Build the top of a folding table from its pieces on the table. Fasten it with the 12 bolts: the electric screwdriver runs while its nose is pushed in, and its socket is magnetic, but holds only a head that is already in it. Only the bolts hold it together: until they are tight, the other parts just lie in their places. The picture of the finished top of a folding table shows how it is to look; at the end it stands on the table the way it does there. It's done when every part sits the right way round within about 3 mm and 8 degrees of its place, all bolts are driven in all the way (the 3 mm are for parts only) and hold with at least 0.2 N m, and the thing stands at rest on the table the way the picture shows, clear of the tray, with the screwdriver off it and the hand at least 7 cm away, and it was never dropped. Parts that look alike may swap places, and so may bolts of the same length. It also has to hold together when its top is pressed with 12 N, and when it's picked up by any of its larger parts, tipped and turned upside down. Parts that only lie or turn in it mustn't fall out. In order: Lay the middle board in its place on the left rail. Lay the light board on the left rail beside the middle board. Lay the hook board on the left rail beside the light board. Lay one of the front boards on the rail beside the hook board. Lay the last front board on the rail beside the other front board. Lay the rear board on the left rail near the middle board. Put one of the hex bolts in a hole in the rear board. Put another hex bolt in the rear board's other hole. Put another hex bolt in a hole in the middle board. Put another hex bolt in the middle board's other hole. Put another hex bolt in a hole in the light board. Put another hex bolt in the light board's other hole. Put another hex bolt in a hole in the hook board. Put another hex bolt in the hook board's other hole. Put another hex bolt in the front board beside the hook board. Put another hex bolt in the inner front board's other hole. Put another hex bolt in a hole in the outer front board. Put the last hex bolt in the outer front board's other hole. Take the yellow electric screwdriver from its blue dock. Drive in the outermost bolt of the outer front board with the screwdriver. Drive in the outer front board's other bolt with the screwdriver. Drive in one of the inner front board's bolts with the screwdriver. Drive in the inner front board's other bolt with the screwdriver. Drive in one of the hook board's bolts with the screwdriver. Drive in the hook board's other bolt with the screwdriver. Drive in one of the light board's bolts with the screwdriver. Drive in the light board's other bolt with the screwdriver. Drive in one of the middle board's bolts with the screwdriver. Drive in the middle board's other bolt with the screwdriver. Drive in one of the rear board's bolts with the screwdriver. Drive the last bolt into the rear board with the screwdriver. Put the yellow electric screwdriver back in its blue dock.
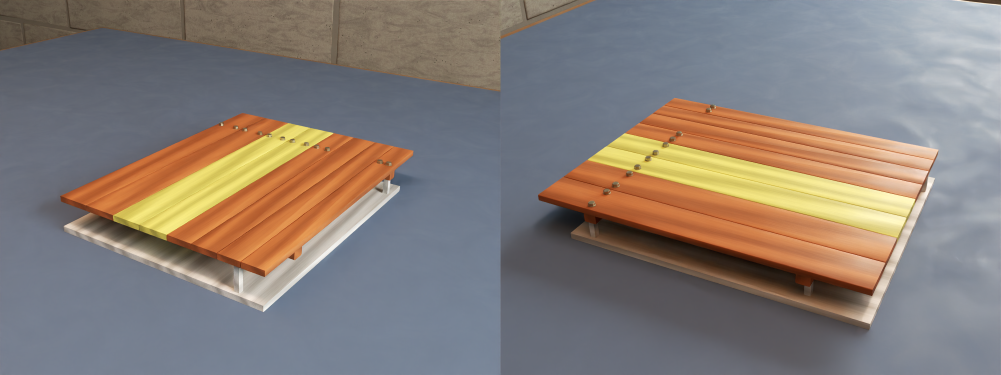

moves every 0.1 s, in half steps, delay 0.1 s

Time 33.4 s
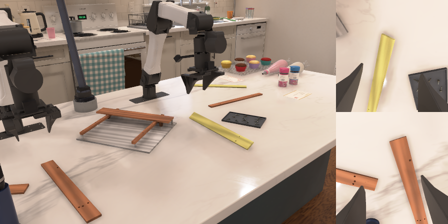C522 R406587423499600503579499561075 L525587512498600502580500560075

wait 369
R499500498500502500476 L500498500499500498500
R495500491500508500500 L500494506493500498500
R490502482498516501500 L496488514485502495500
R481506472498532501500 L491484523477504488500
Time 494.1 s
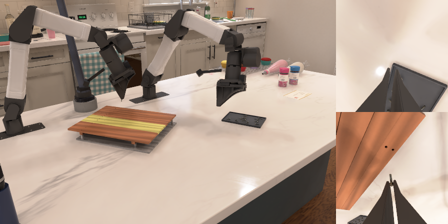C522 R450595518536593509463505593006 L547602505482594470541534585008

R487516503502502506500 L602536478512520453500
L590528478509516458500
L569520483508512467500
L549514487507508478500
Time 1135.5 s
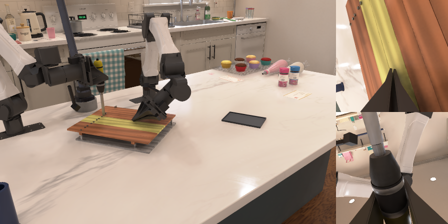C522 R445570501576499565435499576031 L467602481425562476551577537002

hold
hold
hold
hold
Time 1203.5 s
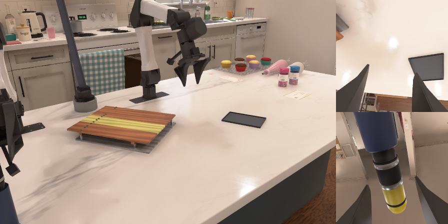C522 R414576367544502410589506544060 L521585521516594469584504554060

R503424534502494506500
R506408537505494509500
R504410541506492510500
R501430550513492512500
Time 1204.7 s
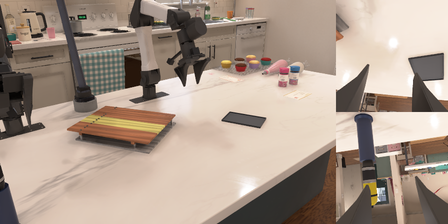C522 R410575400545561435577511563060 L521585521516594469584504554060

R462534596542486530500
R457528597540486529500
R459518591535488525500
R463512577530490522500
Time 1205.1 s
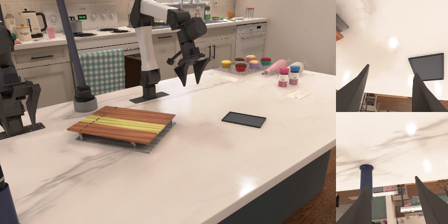C522 R401584421533587463569505573060 L521585521516594469584504554060

R473504555520494514500
R483498536512496508500
R494496518505496503500
hold
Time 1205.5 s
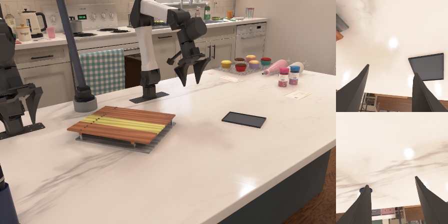C522 R397585429527592473566503575060 L521585521516594469584504554060

hold
hold
hold
hold
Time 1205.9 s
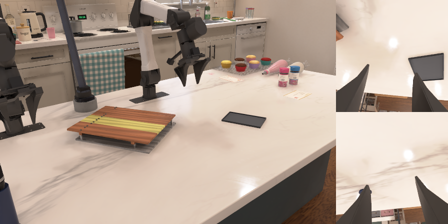C522 R397585429527593473566503575060 L521585521516594469584504554060

hold
hold
hold
hold
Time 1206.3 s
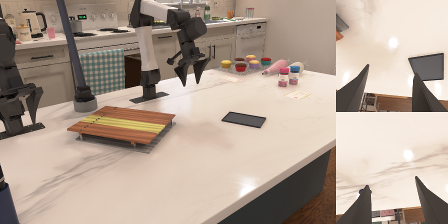C522 R397585429527593473566503575060 L521585521516594469584504554060

done
